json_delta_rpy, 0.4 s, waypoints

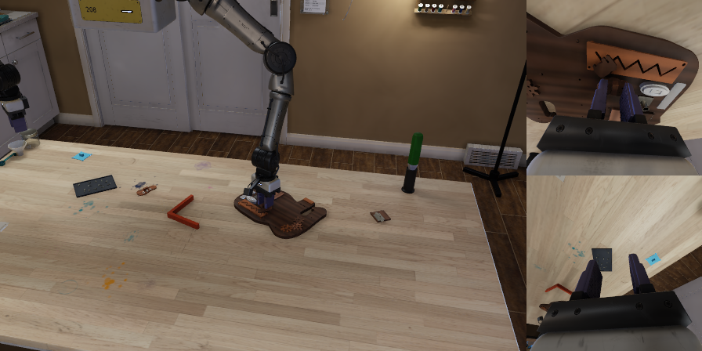R 229 -342 1039, 0 0 -100, -65 -76 0, 44. L 162 514 796, 1 0 -100, -56 -83 -1, 23. Base. Camera 1516 805 1780, -83 -18 -53, -21 98 0

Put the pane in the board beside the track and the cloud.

{"right": {"position": {"x": -0.1, "y": 0.2, "z": -0.3}}, "left": {"position": {"x": 0.7, "y": 1.3, "z": 28.5}, "rotation": {"roll": 0.1, "pitch": 0.0, "yaw": 0.0}, "grip": 0.67}}
